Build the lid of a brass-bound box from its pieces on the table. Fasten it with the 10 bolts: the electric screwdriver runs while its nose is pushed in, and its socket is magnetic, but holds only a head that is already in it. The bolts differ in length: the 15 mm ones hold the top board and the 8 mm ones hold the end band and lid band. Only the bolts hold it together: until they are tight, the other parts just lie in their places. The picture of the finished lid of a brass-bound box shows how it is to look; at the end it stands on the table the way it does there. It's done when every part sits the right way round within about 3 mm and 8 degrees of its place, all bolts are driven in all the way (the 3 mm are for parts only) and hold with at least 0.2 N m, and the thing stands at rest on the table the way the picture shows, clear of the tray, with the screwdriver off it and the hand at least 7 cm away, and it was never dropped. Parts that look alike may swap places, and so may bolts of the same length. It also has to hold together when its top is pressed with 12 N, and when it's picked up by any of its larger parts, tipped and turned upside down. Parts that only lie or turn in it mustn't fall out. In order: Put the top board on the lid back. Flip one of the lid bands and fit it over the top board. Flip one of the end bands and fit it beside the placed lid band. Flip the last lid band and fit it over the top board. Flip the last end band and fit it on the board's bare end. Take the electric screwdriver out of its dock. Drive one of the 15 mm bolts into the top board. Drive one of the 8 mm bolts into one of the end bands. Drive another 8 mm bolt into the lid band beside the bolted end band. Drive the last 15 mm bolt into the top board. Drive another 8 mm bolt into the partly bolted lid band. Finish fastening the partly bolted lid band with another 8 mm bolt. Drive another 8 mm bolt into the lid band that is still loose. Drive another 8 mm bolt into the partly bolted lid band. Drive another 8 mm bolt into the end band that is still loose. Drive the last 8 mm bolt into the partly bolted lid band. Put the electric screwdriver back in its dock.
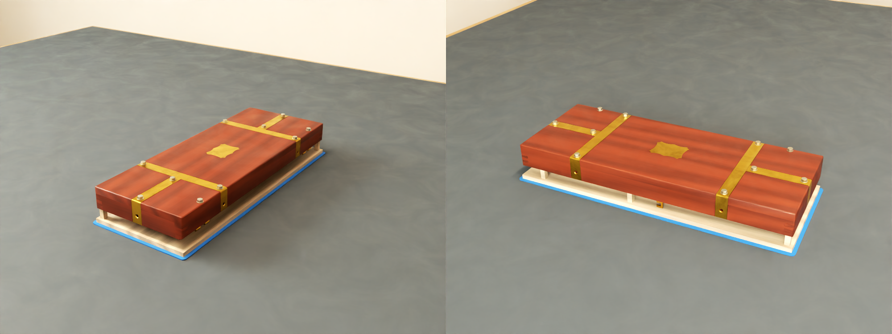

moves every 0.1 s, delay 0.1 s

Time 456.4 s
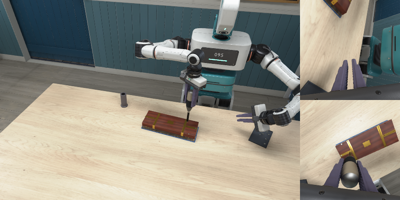C538 R553680469501600499440501580037e491627513 L624708472467565568478425562012e701668478

L522502498501482479500
L523502498501481479500
L523502498500481480500
L523504498500481481505
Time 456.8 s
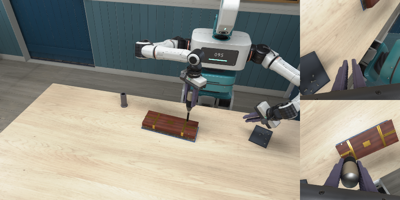C538 R553680469501600499440501580037e491627513 L635709471471575560440437549012e708662481

L522505497500480482500
L522506497499479482500
L521508498499478482500
L521509498498478483496
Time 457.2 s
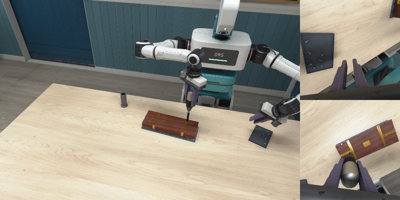C538 R553680469501600499440501580037e491627513 L644712470476583551413458526017e715658486

L521509497498478484500
L521509497498478485500
L521510498498477485507
L521511498497477486500
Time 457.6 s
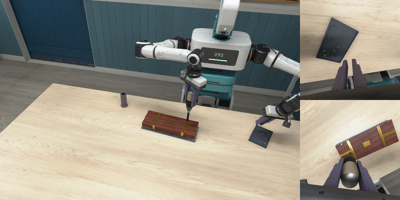C538 R553680469501600499440501580037e491627513 L653716469481589541402481495013e720656492

L518512498497480488500
L515513498498484491500
L510513498499489494500
L506512499499493496500
